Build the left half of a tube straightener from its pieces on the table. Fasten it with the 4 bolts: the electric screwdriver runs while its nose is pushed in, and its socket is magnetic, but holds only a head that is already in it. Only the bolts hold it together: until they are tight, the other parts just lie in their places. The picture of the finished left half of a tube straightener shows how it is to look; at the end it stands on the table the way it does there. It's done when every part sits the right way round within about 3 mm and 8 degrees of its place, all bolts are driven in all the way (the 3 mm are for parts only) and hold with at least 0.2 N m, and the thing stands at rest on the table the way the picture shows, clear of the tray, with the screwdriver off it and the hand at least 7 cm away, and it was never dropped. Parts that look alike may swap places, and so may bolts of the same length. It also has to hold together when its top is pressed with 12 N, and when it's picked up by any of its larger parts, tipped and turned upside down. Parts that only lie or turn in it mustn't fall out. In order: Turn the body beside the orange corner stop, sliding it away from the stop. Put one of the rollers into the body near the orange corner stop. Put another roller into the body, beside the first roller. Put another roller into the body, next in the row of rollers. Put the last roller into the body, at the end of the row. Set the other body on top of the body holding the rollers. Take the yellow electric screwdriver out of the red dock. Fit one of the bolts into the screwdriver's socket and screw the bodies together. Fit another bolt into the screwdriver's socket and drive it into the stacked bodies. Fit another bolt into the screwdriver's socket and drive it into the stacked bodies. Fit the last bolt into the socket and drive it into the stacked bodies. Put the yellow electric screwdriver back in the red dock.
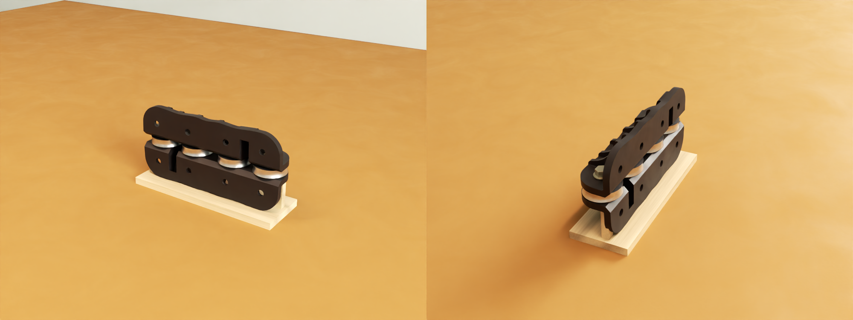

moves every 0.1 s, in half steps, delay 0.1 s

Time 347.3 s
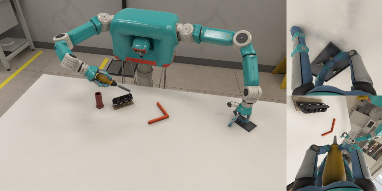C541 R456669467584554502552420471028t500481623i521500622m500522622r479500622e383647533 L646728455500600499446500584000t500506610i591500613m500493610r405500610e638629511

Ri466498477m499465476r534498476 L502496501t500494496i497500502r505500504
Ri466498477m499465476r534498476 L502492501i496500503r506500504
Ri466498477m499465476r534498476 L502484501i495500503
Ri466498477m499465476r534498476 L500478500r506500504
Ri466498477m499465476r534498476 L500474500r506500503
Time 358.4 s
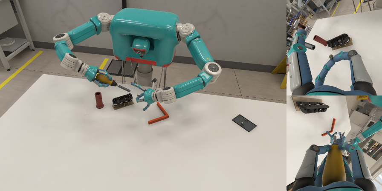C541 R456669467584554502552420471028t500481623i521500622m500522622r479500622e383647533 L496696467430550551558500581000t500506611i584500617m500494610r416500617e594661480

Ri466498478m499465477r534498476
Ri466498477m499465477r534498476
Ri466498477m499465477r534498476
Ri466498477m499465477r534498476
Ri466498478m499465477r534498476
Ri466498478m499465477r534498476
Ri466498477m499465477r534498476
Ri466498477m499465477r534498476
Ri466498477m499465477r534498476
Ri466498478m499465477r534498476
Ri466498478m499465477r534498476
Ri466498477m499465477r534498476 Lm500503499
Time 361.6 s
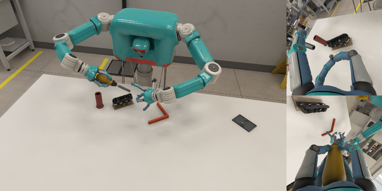C541 R456669467584554502552420471028t500481623i521500622m500522622r479500622e383647533 L496696467430550551558500581000t500506611i584500617m500494610r416500617e594661480

Ri466498477m498465477r534498476
Ri466498477m498465477r534498476
Ri466498478m498465477r534498476
Ri466498478m498465477r534498476
Ri466498477m498465477r534498476
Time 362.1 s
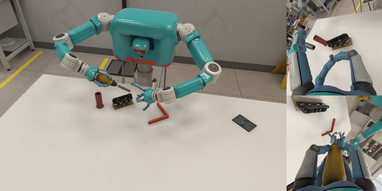C541 R456669467584554502552420471028t500481623i521500622m500522622r479500622e383647533 L496696467430550551558500581000t500506611i584500617m500494610r416500617e594661480

Ri466498477m498465477r534498476 Lm500502499
Ri466498477m498465477r534498476
Ri466498478m498465477r534498476
Ri466498478m498465477r534498476
Ri466498477m498465477r534498476
Ri466498477m498465477r534498476
Ri466498477m498465477r534498476
Ri466498478m498465477r534498476
Ri466498478m498465477r534498476
Ri466498477m498465477r534498476
Ri466498477m498465477r534498476
Ri466498477m498465477r534498476
Ri466498478m498465477r534498476
Ri466498478m498465477r534498476
Ri466498477m498465477r534498476
Ri466498477m498465477r534498476 Lt500497498
Ri466498477m498465477r534498476
Ri466498478m498465477r534498476
Ri466498478m498465477r534498476
Ri466498477m498465477r534498476
Ri466498477m498465477r534498476
Ri466498477m498465477r534498476
Ri466498478m498465477r534498476
Ri466498478m498465477r534498476
Ri466498477m498465477r534498476
Ri466498477m498465477r534498476
Ri466498477m498465477r534498476
Ri466498478m498465477r534498476
Ri466498478m498465477r534498476
Ri466498478m498465477r534498476
Ri466498477m498465477r534498476
Ri466498477m498465477r534498476
Ri466498477m498465477r534498476
Ri466498478m498465477r534498476
Ri466498478m498465477r534498476
Ri466498477m498465477r534498476
Ri466498477m498465477r534498476
Ri466498477m498465477r534498476
Ri466498478m498465477r534498476
Ri466498478m498465477r534498476
Ri466498477m498465477r534498476
Ri466498477m498465477r534498476
Ri466498477m498465477r534498476
Ri466498478m498465477r534498476
Ri466498478m498465477r534498476
Ri466498477m498465477r534498476
Ri466498477m498465477r534498476
Ri466498477m498465477r534498476
Ri466498478m498465477r534498476
Ri466498478m498465477r534498476
Ri466498477m498465477r534498476
Ri466498477m498465477r534498476 Lm500501500
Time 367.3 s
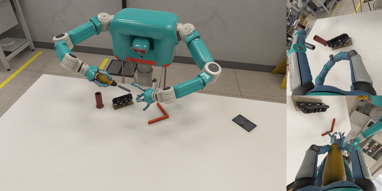C541 R456669467584554502552420471028t500481623i521500622m500522622r479500622e383647533 L496696467430550551558500581000t500506611i584500617m500494610r416500617e594661480

Ri466498477m498465477r534498476
Ri466498478m498465477r534498476
Ri466498478m498465477r534498476 Lm500502499
Ri466498477m498465477r534498476
Ri466498477m498465477r534498476
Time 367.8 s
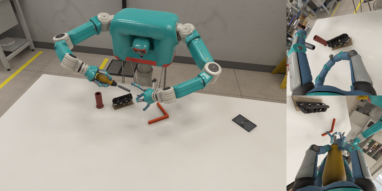C541 R456669467584554502552420471028t500481623i521500622m500522622r479500622e383647533 L496696467430550551558500581000t500506611i584500617m500494611r416500617e594661480

Ri466498477m498465477r534498476
Ri466498478m498465477r534498476
Ri466498478m498465477r534498476
Ri466498477m498465477r534498476
Ri466498477m498465477r534498476
Ri466498477m498465477r534498476
Ri466498477m498465477r534498476
Ri466498478m498465477r534498476
Ri466498478m498465477r534498476
Ri466498477m498465477r534498476
Ri466498477m498465477r534498476
Ri466498477m498465477r534498476
Ri466498477m498465477r534498476
Ri466498478m498465477r534498476
Ri466498478m498465477r534498476
Ri466498477m498465477r534498476
Ri466498477m498465477r534498476
Ri466498477m498465477r534498476
Ri466498477m498465477r534498475
Ri466498477m498465477r534498475
Ri466498477m498465477r534498476
Ri466498477m498465477r534498476
Ri466498477m498465477r534498476
Ri466498477m498465477r534498476
Ri466498477m498465477r534498476
Ri466498477m498465477r534498476
Ri466498477m498465477r534498476
Ri466498477m498465477r534498476
Ri466498477m498465477r534498476
Ri466498477m498465477r534498476
Ri466498477m498465477r534498476
Ri466498477m498465477r534498476
Ri466498477m498465477r534498476
Ri466498477m498465477r534498476
Ri466498477m498465477r534498476
Ri466498477m498465477r534498476
Ri466498477m498465477r534498476
Ri466498477m498465477r534498476
Ri466498477m498465477r534498476
Ri466498477m498465477r534498476
Ri466498477m498465477r534498476
Ri466498477m498465477r534498476
Ri466498477m498465477r534498476
Ri466498477m498465477r534498476
Ri466498477m498465477r534498476
Ri466498477m498465477r534498476
Ri466498477m498465477r534498476
Ri466498477m498465477r534498476
Ri466498477m498465477r534498476
Ri466498477m498465477r534498476
Ri466498477m498465477r534498476
Ri466498477m498465477r534498476
Ri466498477m498465477r534498476
Ri466498477m498465477r534498476
Ri466498477m498465477r534498476
Ri466498477m498465477r534498476
Ri466498477m498465477r534498476
Rt500526483i466498477m498465477r534498476
Ri466498477m498465477r534498476
Ri466498477m498465477r534498476
Ri466498477m498465477r534498476
Ri466498477m498465477r534498476
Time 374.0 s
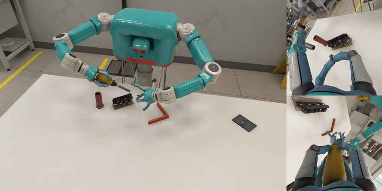C541 R456669467584554502552420471028t500481623i521500622m500522622r479500622e383647533 L496696467430550551558500581000t500506611i584500617m500494611r416500617e594661480

Ri466498477m498465477r534498476
Ri466498477m498465477r534498476
Ri466498477m498465477r534498476
Ri466498477m498465477r534498476
Ri466498477m498465477r534498476
Ri466498477m498465477r534498476
Ri466498477m498465477r534498476
Ri466498477m498465477r534498476
Ri466498477m498465477r534498476
Ri466498477m498465477r534498476
Ri466498477m498465477r534498476
Ri466498477m498465477r534498476
Ri466498477m498465477r534498476
Ri466498477m498465477r534498476
Ri466498477m498465477r534498476
Ri466498477m498465477r534498476
Ri466498477m498465477r534498476
Ri466498477m498465477r534498476
Ri466498477m498465477r534498476
Ri466498477m498465477r534498476
Ri466498477m498465477r534498477
Ri466498477m499465477r534498477
Ri466498477m499465477r534498476
Ri466498477m499465477r534498476
Ri466498477m499465477r534498477
Ri466498477m499465477r534498477
Ri466498477m499465477r534498477
Ri466498477m499465477r534498477
Ri466498477m499465477r534498477
Ri466498477m499465477r534498477
Ri466498477m499465477r534498477
Ri466498477m499465477r534498477
Ri466498477m499465477r534498477
Ri466498477m499465477r534498477
Ri466498477m499465477r534498477
Ri466498477m499465477r534498477
R506492499503504505500i466498477m499465477r534498477
R517484498513510513500i466498477m499465477r534498477
R525478495516512518500i466498477m499465477r534498477
R528476494519514521500i466498477m499465477r534498477
R526476493519514521500i466498477m499465477r534498477
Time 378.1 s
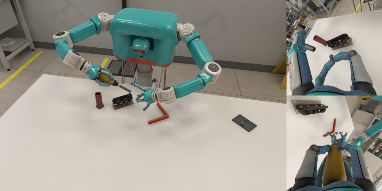C541 R459667467579561501557427462028t500481623i521500622m500522622r479500622e385642531 L496696467430550551558500581000t500506611i584500617m500494611r416500617e594661480

R528478494519514521500i466498477m499465477r534498477
R528478494519514521500i466498477m499465477r534498477
R528476494519516521500i466498477m499465477r534498477
R528476494519516521500i466498477m499465477r534498477
R529480496519514521500i466498477m499465477r534498477
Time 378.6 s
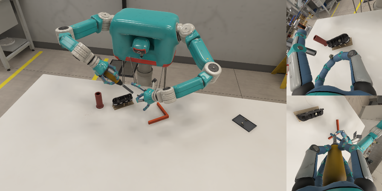C541 R466663464566575504562448442028t500481623i521500622m500522622r479500622e393631524 L496696467430550551558500581000t500506611i584500617m500494611r416500617e594661480

R527486499514510517500i466498477m499465477r534498477
R522496502506506508500i466498477m499465477r534498477
R512502505i466498477m499465477r534498477
R503500505500500500500i466498477m499465477r534498477
R502496504i466498477m499465477r534498477
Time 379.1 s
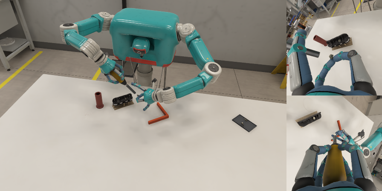C541 R472662464558581507563462432028t500481623i521500622m500522622r479500622e401626520 L496696467430550551558500581000t500506611i584500617m500494611r416500617e594661480

Ri466498477m499465477r534498477
Ri466498477m499465477r534498477
Ri466498477m499465477r534498477
Ri466498477m499465477r534498477
Ri466498477m499465477r534498477
Ri466498477m499465477r534498477
Rt500526484i466498477m499465477r534498477
Ri466498477m499465477r534498477
Ri466498477m499465477r534498477
Ri466498477m499465477r534498477
Ri466498477m499465477r534498477
Ri466498477m499465477r534498477
Ri466498477m499465477r534498477
Ri466498477m499465477r534498477
Ri466498477m499465477r534498477
Ri466498477m499465477r534498477
Ri466498477m499465477r534498477
Ri466498477m499465477r534498477
Ri466498477m499465477r534498477
Ri466498477m499465477r534498477
Ri466498477m499465477r534498477
Ri466498477m499465477r534498477
Ri466498477m499465477r534498477
Ri466498477m499465477r534498477
Ri466498477m499465477r534498477
Ri466498477m499465477r534498477
Ri466498477m499465477r534498477
Ri466498477m499465477r534498477
Ri466498477m499465477r534498477
Ri466498477m499465477r534498477
Ri466498477m499465477r534498477
Ri466498477m499465477r534498477
Ri466498477m499465477r534498477
Ri466498477m499465477r534498477
Ri466498477m499465477r534498477
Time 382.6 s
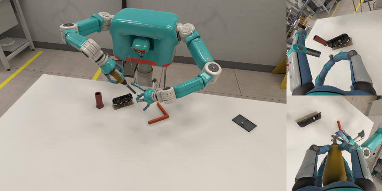C541 R472662464558581507563462432028t500481623i521500622m500522622r479500622e401626520 L496696467430550551558500581000t500506611i584500617m500494611r416500617e594661480

Ri466498477m499465477r534498477
Ri466498477m499465477r534498477
Ri466498477m499465477r534498477
Ri466498477m499465477r534498477
Ri466498477m499465477r534498477
Ri466498477m499465477r534498477
Ri466498477m499465477r534498477
Ri466498477m499465477r534498477
Ri466498477m499465477r534498477
Ri466498477m499465477r534498477
Ri466498477m499465477r534498477
Ri466498477m499465477r534498477
Ri466498477m499465477r534498477
Ri466498477m499465477r534498477
Ri466498477m499465477r534498477
Ri466498477m499465477r534498477
Ri466498477m499465477r534498477
Ri466498477m499465477r534498477
Ri466498477m499465477r534498477
Ri466498477m499465477r534498477
Ri466498477m499465477r534498477
Ri466498477m499465477r534498477
Ri466498477m499465477r534498477
Ri466498477m499465477r534498477
Ri466498477m499465477r534498477 L497492500500498503500
Ri466498477m499465477r534498477 L494490498502498507500e499516504
Ri466498477m499465477r534498477e502492501 L493488499502498507500
Ri466498477m499465477r534498477 L493488499503498505500e495518506
Ri466498477m499465477r534498477e500496500 L493484499
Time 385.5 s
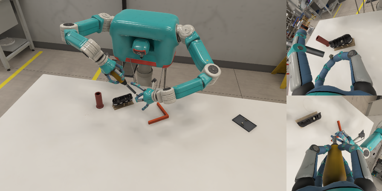C541 R472662464558581508563462432028t500481623i521500622m500522622r479500622e401625520 L495695467427546550557501582000t500506611i584500617m500494611r416500617e594664480

Ri466498477m499465477r534498477 L492482501
Ri466498477m499465477r534498477 L493492502
Ri466498477m499465477r534498477 L496488499
Ri466498477m499465477r534498477 L499492502
Ri466498477m499465477r534498477 L499494502
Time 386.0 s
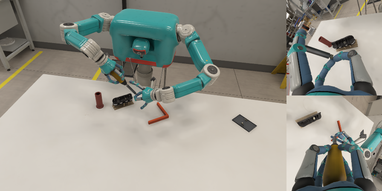C541 R472662464558581508563462432028t500481623i521500622m500522622r479500622e401625520 L493692466427545551557501582000t500506611i584500617m500494611r416500617e592664480

Ri466498477m499465477r534498477 L498498499
Ri466498477m499465477r534498477 L498498499
Ri466498477m499465477r534498477 L498498499
Ri466498477m499465477r534498477 L499496502501498498500
Ri466498477m499465477r534498477 L500496503507496495500
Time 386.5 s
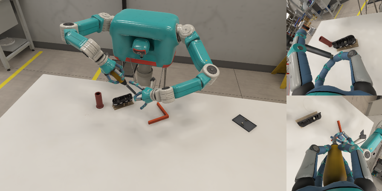C541 R472662464558581507563462432028t500481623i521500622m500522622r479500622e401625520 L492692465426545551557500582000t500506611i584500617m500494611r416500617e592664479

Ri466498477m499465477r534498477 L500496503511492493500
Ri466498477m499465477r534498477 L500496503512490492500
Ri466498477m499465477r534498477 L501496506513492490500
Ri466498477m499465477r534498477 L501494506513492490500
Ri466498477m499465477r534498477 L502494504512492492500
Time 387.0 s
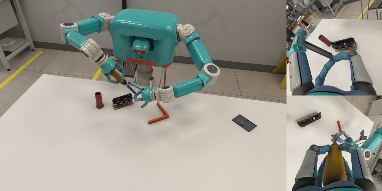C541 R472662464558581507563462432028t500481623i521500622m500522622r479500622e401624520 L492691466426545550551487585000t500506611i584500617m500494611r416500617e592663479

Ri466498477m499465477r534498477 L502494504511492493500
Ri466498477m499465477r534498477 L500496503511492496500
Ri466498477m499465477r534498477 L500496503510494500500
Ri466498477m499465477r534498477 L500496503507496501500
Ri466498477m499465477r534498477
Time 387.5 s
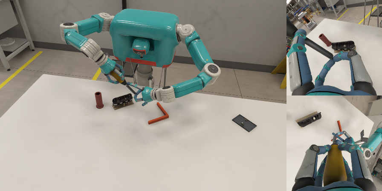C541 R472662464558581507563462432028t500481623i521500622m500522622r479500622e401625520 L492691466425543550544477587000t500506611i585500616m500493611r416500617e593663480

Ri466498477m499465477r534498477 L500498503
Ri466498477m499465477r534498477 L503500503
Ri466498477m499465477r534498477 L505504504
Ri466498477m499465477r534498477 L505506504i499500501
Ri466498477m499465477r534498477 L506506502i499500501
Ri466498477m499465477r534498477 L506504502
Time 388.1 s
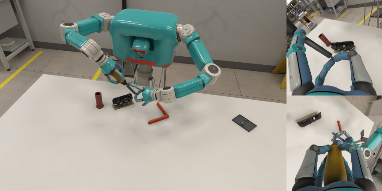C541 R472662464558581507563462432028t500481623i521500622m500522622r479500622e401625520 L493692467425543550544477587000t500506611i586500616m500493612r416500617e594664480

Ri466498477m499465477r534498477
Ri466498476m499465476r534498477 Lm500504497
Ri466498476m499465476r534498477
Ri466498476m499465476r534498477 L502498501
Ri466498476m499465476r534498477 Lt500498498
Ri466498476m499465476r534498477
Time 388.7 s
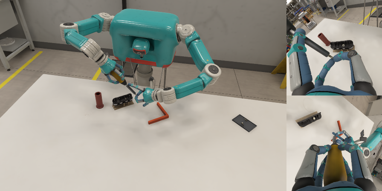C541 R472662464558581507563462432028t500481623i521500622m500522622r479500622e401624520 L494693467425543550544476587000t500506611i586500616m500492612r416500617e594664480

Ri466498476m499465476r534498477
Ri466498476m499465476r534498477
Ri466498476m499465476r534498477
Ri466498476m499465476r534498477 Lt500498499
Ri466498476m499465476r534498477
Ri466498476m499465476r534498477 Lm500505497
Ri466498476m499465476r534498477
Ri466498476m499465476r534498477
Ri466498476m499465476r534498477
Ri466498476m499465476r534498477
Ri466498476m499465476r534498477
Ri466498476m499465476r534498477
Ri466498476m499465476r533498477
Ri466498476m499465476r533498477 Lm500505496
Ri466498476m499465476r533498477
Ri466498476m499465476r534498477
Ri466498476m499465476r534498477
Ri466498476m499465476r533498477
Ri466498476m499465476r533498477
Ri466498476m499465476r533498477
Ri466498476m499465476r533498477
Ri466498476m499465476r533498477
Ri466498477m499465477r533498478
Ri466498477m499465477r533498478
Ri466498476m499465476r533498477
Ri466498476m499465476r533498477
Ri466498476m499465476r533498477 Lt500499499
Ri466498476m499465476r533498477
Ri466498476m499465476r533498477
Ri466498477m499465477r533498478 Lt500498499
Ri466498477m499465477r533498478
Ri466498476m499465476r533498477
Ri466498476m499465476r533498477 Lm500505496
Ri466498476m499465476r533498477
Ri466498476m499465476r533498477
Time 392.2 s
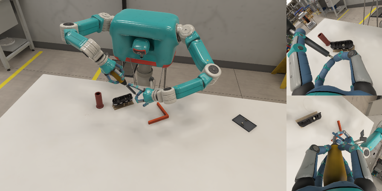C541 R472662464558581507563462432028t500481623i521500622m500522622r479500622e401624520 L494693467425543550544477587000t500507611i586500616m500493611r416500617e594664480

Ri466498477m499465477r533498478
Ri466498477m499465477r533498478
Ri466498476m499465476r533498477
Ri466498476m499465476r533498477
Ri466498476m499465476r533498477
Ri466498476m499465476r533498477
Ri466498477m499465477r533498478
Ri466498477m499465477r533498478
Ri466498476m499465476r533498477
Ri466498476m499465476r533498477
Ri466498476m499465476r533498477
Ri466498476m499465476r533498477 L499498502t500499499i499500501m500504497
Ri466498477m499465477r533498478 Lt500499500i499500500m500501499
Ri466498477m499465477r533498478 Lt500501500i499500500m500499500
Ri466498476m499465476r533498477 Lt500503500i499500500m500497500
Ri466498476m499465476r533498477 Lt500504500i500500501m500496500
Ri466498476m499465476r533498477 Lt500505500m500495500r499500500
Ri466498477m499465477r533498478 Lt500506500i502500499m500494500r494500496
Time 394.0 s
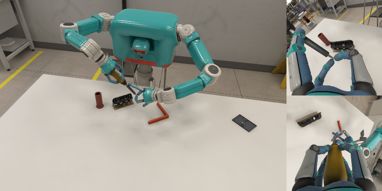C541 R472662464558581507563462432028t500481623i521500622m500522622r479500622e401624520 L494693467425543550544477587006t500510611i587500615m500490611r416500617e594664480

Ri466498477m499465477r533498478 Li507500494r492500494
Ri466498476m499465476r533498478 Li509500493
Ri466498476m499465476r533498477 Li509500493r493500494
Ri466498476m499465476r533498477 Lt500504500i506500495m500496500
Ri466498476m499465476r533498477 L504494501i501500499m500496500
